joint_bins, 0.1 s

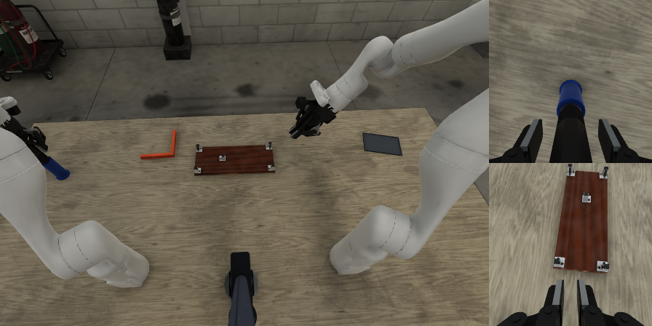R joints -30 28 -31 111 -27 52 115, 433 -207 191, -5 57 -82, 100 9 0, 13. L joints -30 33 23 91 -17 57 45, 427 673 165, 5 1 -100, 22 -98 0, 55. Camera -90 -4 813, 55 -3 -84, -5 -100 0

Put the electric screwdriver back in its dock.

128 128 128 128 128 128 128 39 128 127 128 127 129 130 127 165
